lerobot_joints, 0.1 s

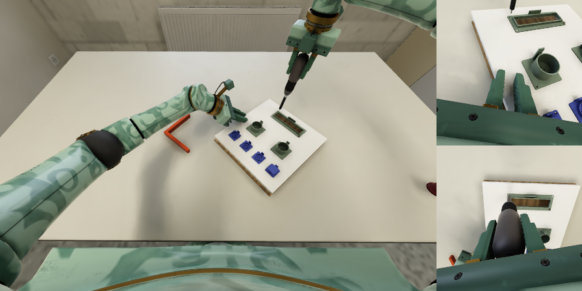R joints 114 30 -104 63 -111 107 -148, 633 -247 211, 0 0 -100, -57 -82 0, 34. L joints 66 10 -67 65 -103 52 -63, 590 -96 48, 14 -80 -58, -99 -17 0, 15. Torso joints 251. Base. Head 0 58. Camera 172 0 511, 53 0 -85, 0 -100 0
{"right_j1.pos": 113.9, "right_j2.pos": 29.8, "right_j3.pos": -104.1, "right_j4.pos": 62.6, "right_j5.pos": -110.6, "right_j6.pos": 106.8, "right_j7.pos": -147.5, "right_grip.pos": 31, "left_j1.pos": 66.3, "left_j2.pos": 10.1, "left_j3.pos": -67.3, "left_j4.pos": 64.7, "left_j5.pos": -103.1, "left_j6.pos": 51.9, "left_j7.pos": -62.9, "left_grip.pos": 14, "t1.pos": 251.2, "forward.pos": 0.0, "left.pos": 0.0, "turn_left.pos": 0.0, "pan.pos": 0.0, "tilt.pos": 58.0}

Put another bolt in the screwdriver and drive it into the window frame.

{"right_j1.pos": 114.0, "right_j2.pos": 29.8, "right_j3.pos": -104.1, "right_j4.pos": 62.6, "right_j5.pos": -110.6, "right_j6.pos": 106.9, "right_j7.pos": -147.5, "right_grip.pos": 0, "left_j1.pos": 66.3, "left_j2.pos": 10.0, "left_j3.pos": -67.5, "left_j4.pos": 64.4, "left_j5.pos": -103.3, "left_j6.pos": 52.0, "left_j7.pos": -62.9, "left_grip.pos": 14, "t1.pos": 251.1, "forward.pos": 0.1, "left.pos": 0.1, "turn_left.pos": 0.0, "pan.pos": 0.0, "tilt.pos": 58.0}
